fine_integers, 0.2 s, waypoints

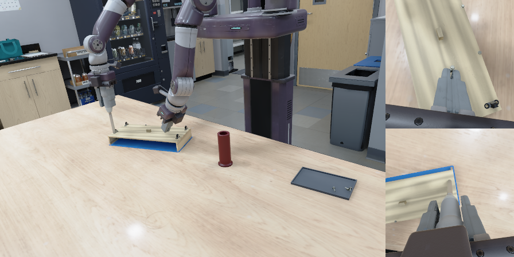R 567 -244 171, 1 0 -100, 43 -90 0, 35. L 444 -51 70, 0 -59 -81, -100 0 0, 2. Base. Camera 1031 804 487, -59 -70 -39, -73 67 -10
56660,-24410,17100,-30656,-6853,-84,3547,44449,-5056,7019,18589,-18637,5983,236,0,0,0

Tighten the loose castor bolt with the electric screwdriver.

56668,-24427,16835,-30686,-6853,-165,0,44476,-5064,6994,18592,-18639,5973,509,-1,13,1
